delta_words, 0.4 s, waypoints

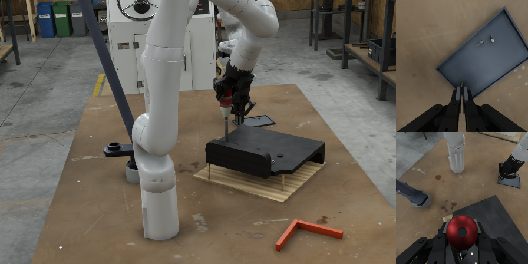R 65 540 1596, -31 82 49, 85 0 53, 37. L 129 778 1992, 0 100 0, 91 0 -41, 4. Camera 814, -2 38 92, 100 4 0

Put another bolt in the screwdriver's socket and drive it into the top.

R up 1 close 10 L right 2 down 4 away 5 open 3
